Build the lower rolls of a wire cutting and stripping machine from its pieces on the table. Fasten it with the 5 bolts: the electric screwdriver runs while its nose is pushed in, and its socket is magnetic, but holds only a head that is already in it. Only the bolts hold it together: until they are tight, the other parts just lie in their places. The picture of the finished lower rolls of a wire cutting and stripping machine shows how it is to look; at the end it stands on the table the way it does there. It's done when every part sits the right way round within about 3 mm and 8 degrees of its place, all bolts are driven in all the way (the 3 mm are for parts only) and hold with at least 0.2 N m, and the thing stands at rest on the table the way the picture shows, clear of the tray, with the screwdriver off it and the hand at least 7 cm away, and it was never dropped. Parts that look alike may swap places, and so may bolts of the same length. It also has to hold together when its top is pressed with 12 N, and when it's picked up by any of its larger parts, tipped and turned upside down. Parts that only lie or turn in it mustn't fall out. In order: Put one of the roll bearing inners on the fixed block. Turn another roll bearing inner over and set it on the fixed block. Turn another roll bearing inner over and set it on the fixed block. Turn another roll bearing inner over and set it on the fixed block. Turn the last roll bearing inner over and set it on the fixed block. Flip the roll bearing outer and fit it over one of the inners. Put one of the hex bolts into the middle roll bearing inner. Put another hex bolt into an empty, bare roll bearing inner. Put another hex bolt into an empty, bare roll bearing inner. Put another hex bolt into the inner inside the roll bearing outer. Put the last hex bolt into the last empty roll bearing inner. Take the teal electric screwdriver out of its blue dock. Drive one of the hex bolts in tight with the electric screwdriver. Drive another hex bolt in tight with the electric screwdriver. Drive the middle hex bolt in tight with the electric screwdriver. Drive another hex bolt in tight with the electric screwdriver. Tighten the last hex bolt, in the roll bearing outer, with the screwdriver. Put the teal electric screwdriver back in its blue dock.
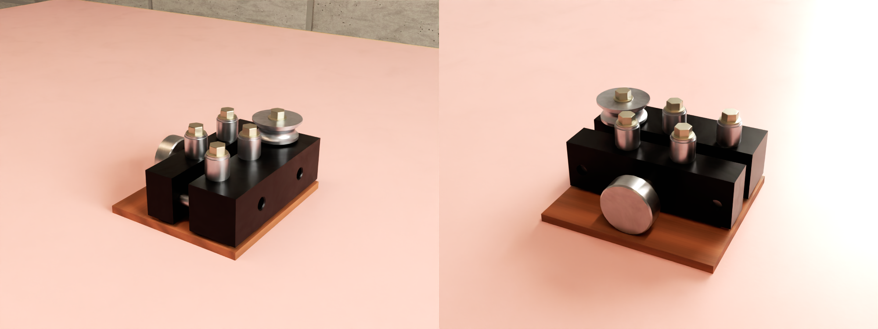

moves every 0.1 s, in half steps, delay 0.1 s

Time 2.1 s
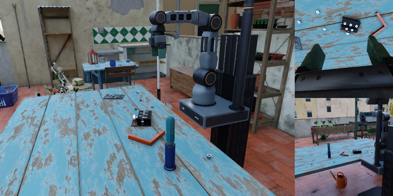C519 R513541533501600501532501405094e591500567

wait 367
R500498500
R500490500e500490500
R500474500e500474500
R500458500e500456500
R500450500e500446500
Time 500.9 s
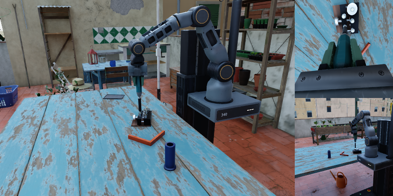C519 R486574515501598518600499500030e562492523

R500510500
R500512500
R502512500
R502512500
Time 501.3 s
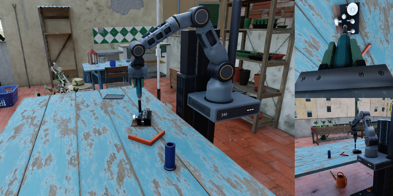C519 R486576515501598518600499500030e561493523

R500512500
R500510500
hold
hold
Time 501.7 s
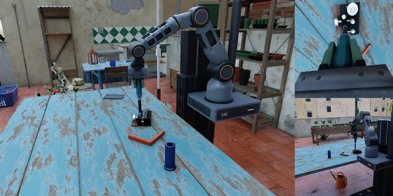C519 R486577515501598518600500500030e561493523

hold
hold
hold
hold
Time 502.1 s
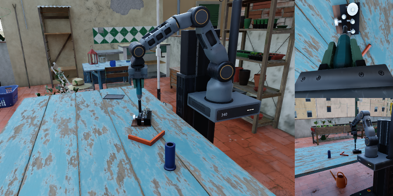C519 R486577515500598518600500500030e561493523

R500508500
hold
R500508500
R500508500
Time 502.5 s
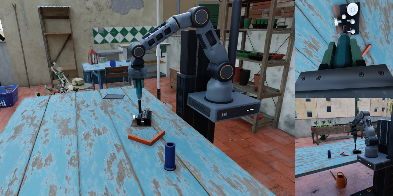C519 R486577515501598518600500500030e561493522

R500510500
hold
hold
hold
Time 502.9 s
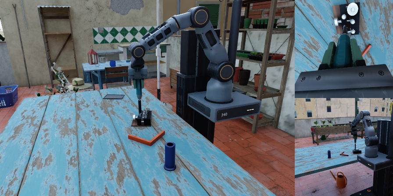C519 R486578515501598518600499500030e561493522

R500508500
hold
R500508500
R500508500
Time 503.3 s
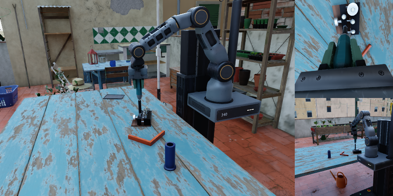C519 R486578515501598518600499500030e561493522

hold
R500508500
hold
R500508500
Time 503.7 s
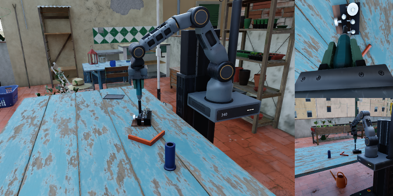C519 R486578515501598518600499500030e561493522

hold
R500508502
hold
R500508500
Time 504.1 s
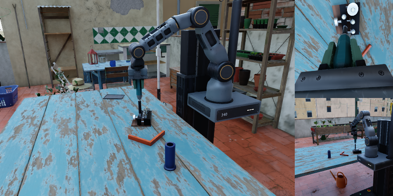C519 R486578515501598517600499500030e561493522

R500508500
R500510500
hold
hold
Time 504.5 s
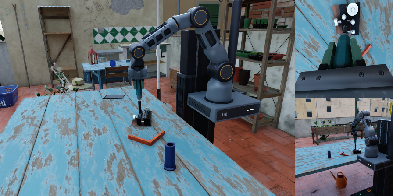C519 R486579515501598517600499500030e561493522

R500508500
hold
hold
R500510500
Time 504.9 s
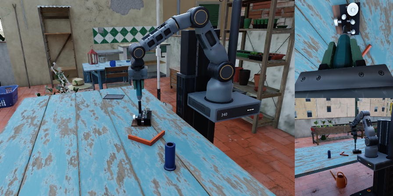C519 R486579515501598517600499500030e561493522

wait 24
R500502500
R498490500
R500478500500496500500
R500468500500488500500
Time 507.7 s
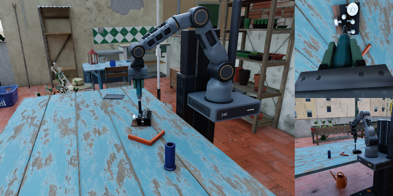C519 R486578515501598518600499500030e561493523

R508464503500480500500
R519474508500472500500
R527488511502472500500
R527494511502476500500
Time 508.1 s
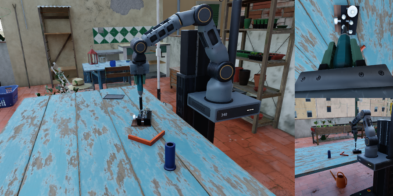C519 R488572517498598517599499516030e565491523

R519498508500484500500
R510500505
hold
hold
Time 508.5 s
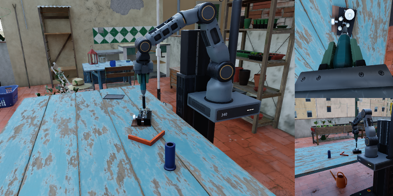C519 R492572518496598517597499525030e570489525

hold
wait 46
R506500503
R513504507
R515506510
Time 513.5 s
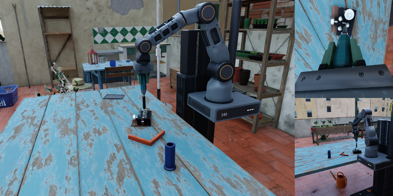C519 R492572518497598517597499525030e570489525

R511506507
R506506503
R500506500
R500508500
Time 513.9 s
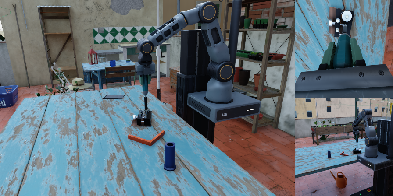C519 R494574519497598517597499525030e571488525

R500510502
R500512502
R500516500
R500518500
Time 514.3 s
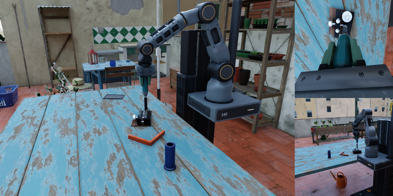C519 R494576520496598518597499525030e570488525

R500520500
R500514500
hold
hold
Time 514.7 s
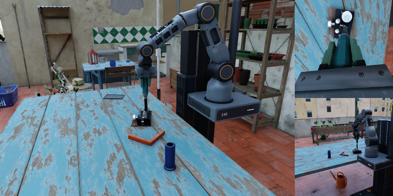C519 R494577520497598517597499525030e569489525

hold
hold
R500508500
hold
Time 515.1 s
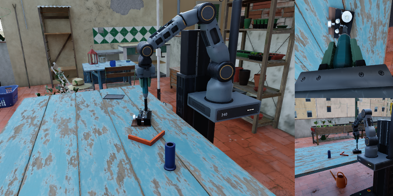C519 R494577520497598517597499525030e569489525

hold
hold
hold
R500508500
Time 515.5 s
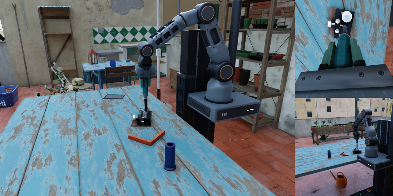C519 R494577520497598517597499525030e569489525

R500510500
hold
hold
hold
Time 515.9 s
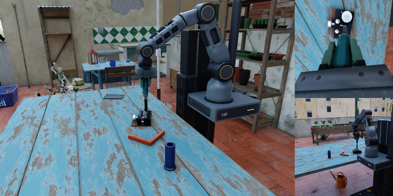C519 R494578520497598517597499525030e569489525

hold
hold
R500508500
hold
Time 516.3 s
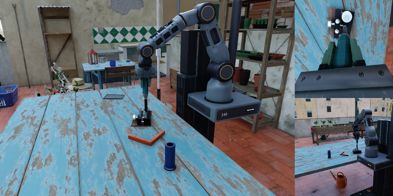C519 R494578520497598517597499525030e569489525

R500510500
hold
hold
hold
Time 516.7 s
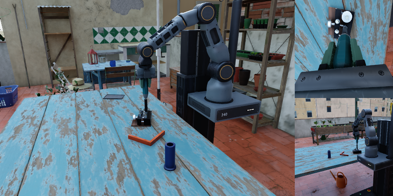C519 R494578520497598517597499525030e569489525

hold
R500508500
hold
R500508500
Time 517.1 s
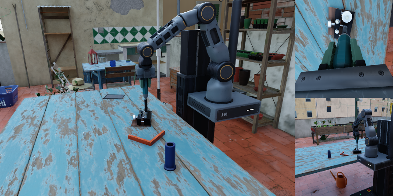C519 R494578520497598517597499525030e569489525

hold
R500510500
hold
hold
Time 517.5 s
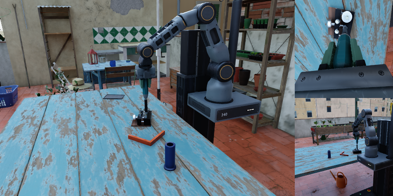C519 R494579520497598517597499525030e569489525

hold
R500508502
hold
hold
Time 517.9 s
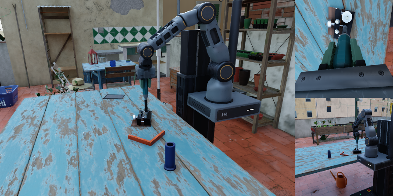C519 R495579520496598517597499525030e569489525

hold
R500510500
hold
hold
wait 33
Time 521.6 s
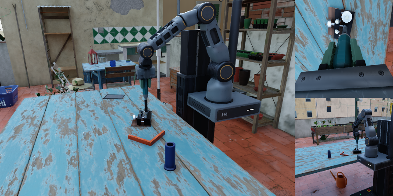C519 R495579520496598517597499525030e569489525

hold
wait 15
R500508500
R500498500
R500486500
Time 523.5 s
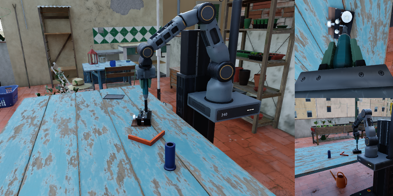C519 R495579520496598517597499525030e569489525

R502474500500502500500
R500466502500506500500
R491470509500510500500
R478484516500510500500
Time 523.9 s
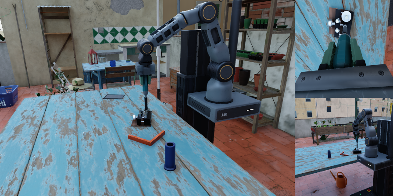C519 R495573520497598517598499522030e571488525

R474494517500510500500
R478498514500508500500
R487500507
R496498504
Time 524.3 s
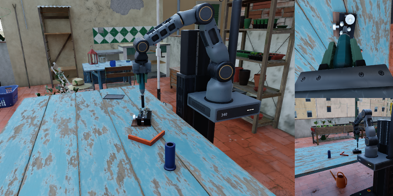C519 R490572523498598517599499516030e568489526

hold
hold
hold
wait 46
R494500503
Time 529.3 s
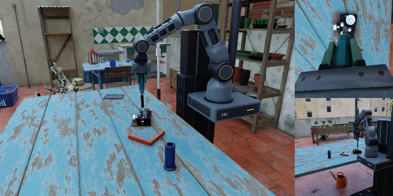C519 R490572523498598517599499516030e567490526

R485504508
R483506512
R487504509
R493504505
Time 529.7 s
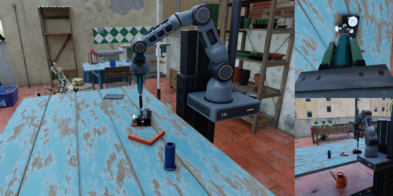C519 R487574525498598517599499516030e565491526

R498504502
R500506500
R502508500
R502510498
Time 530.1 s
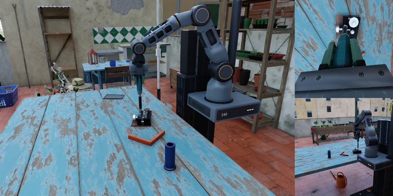C519 R486575525498598517599499516030e564491526

R502512498
R502512498
R500514500
R500512500
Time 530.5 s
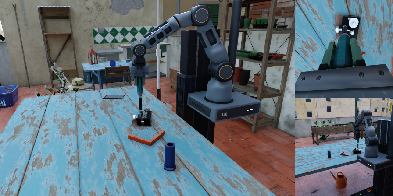C519 R487577525498598518599499516030e563491526

hold
hold
hold
hold
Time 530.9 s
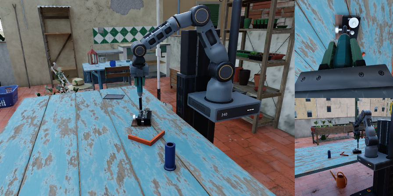C519 R487577525498598518599499516030e563492526

hold
R500508502
R500510502
hold
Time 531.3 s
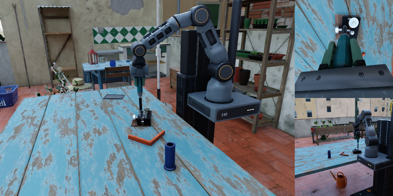C519 R487577525498598517599499516030e563492526

hold
R500508500
hold
hold
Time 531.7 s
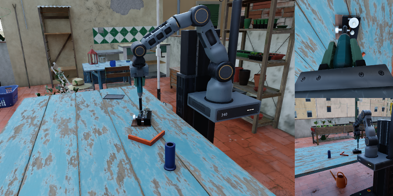C519 R487578525498598517599499516030e563492526

R500508500
hold
R500510500
hold
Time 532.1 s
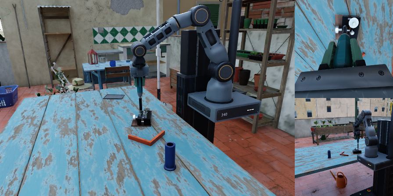C519 R487578525498598517599499516030e563492526

hold
hold
hold
R500508500
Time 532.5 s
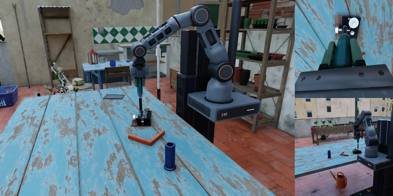C519 R487578525498598517599499516030e563492526

hold
R500508500
R500510500
hold
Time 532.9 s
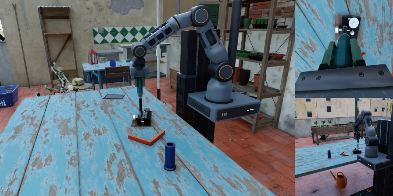C519 R487578525498598517599499516030e563492526

hold
hold
hold
R500508500
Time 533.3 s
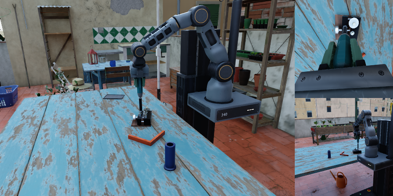C519 R487579525498598517599499516030e563492526

R500510500
hold
hold
hold
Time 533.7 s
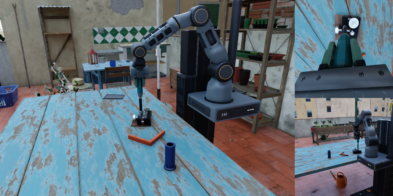C519 R487579525498598517599499516030e563492526

R500510500
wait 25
R500506500
R500494500
R500482500
R500472502500502500500
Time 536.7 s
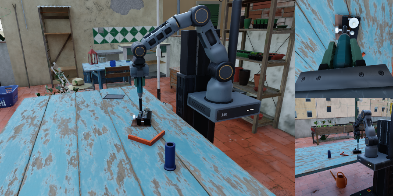C519 R487578525498598517599499516030e563492526

R506464505500504500500
R517472510500506500500
R525486513500506500500
R527494513500506500500
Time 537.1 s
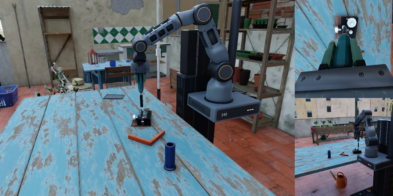C519 R489573527499598517599499513030e566490527

R521498508
R512500503500502500500
hold
hold
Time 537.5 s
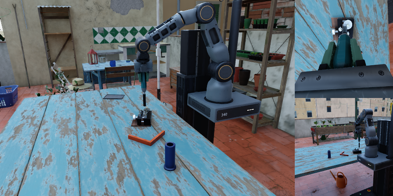C519 R492572528499598517599499510030e570489527

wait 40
R506500503
R513502507
R517502510
R513502507
